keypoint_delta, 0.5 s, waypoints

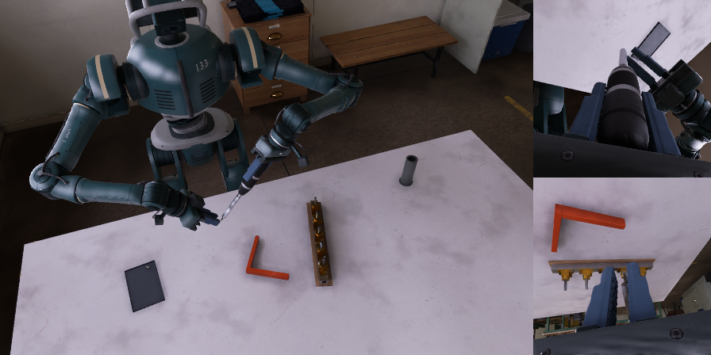R -203 949 749, 59 78 22, -38 2 93, 12. L -82 825 800, -60 77 -21, -50 -57 -65, 33. Base. Camera 1123, -4 72 69, 100 5 0

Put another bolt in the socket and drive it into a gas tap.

R443523490446536474474522487 L558486523566558540537512499 B500500500
